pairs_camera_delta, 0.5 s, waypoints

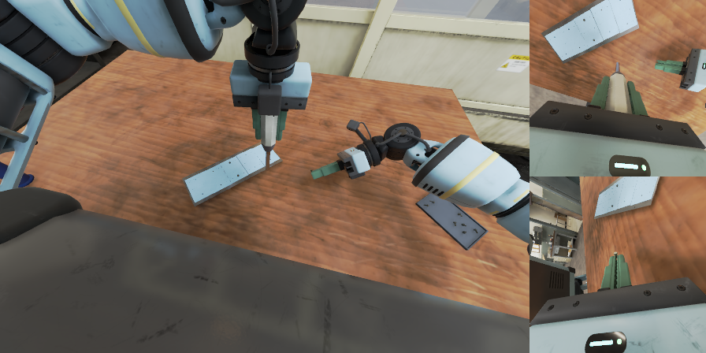R 145 -7 497, -87 36 33, 25 -25 94, 2. L 8 -87 348, -1 52 86, 100 5 -2, 30. Base. Camera 1245, 0 -53 -85

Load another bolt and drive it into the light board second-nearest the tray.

R: position x=-81 y=+0 z=+5 rotation rx=+32.2 ry=-20.8 rz=-3.7 grip=-2 | L: position x=+0 y=+5 z=+9 rotation rx=-0.5 ry=+0.4 rz=-0.3 grip=-15 | base forward=+0 left=+0 turn_left=+0.0
